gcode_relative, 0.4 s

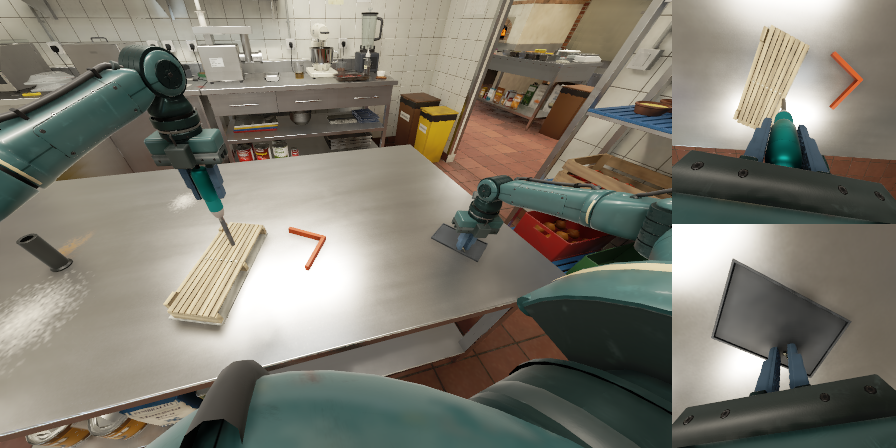R 410 -570 17, 0 0 -100, -41 -91 0, 12. L 566 78 272, 1 0 -100, -27 -96 0, 35. Base. Head -21 42. Camera 108 -30 534, 69 -26 -67, -35 -93 0

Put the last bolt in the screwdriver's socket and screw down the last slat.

T1 G91 G1 X-0.3 Y0.3 Z-4.7
T2 G91 G1 X0.0 Y0.0 Z0.0 A0.0 B0.0 C0.0 S0.0
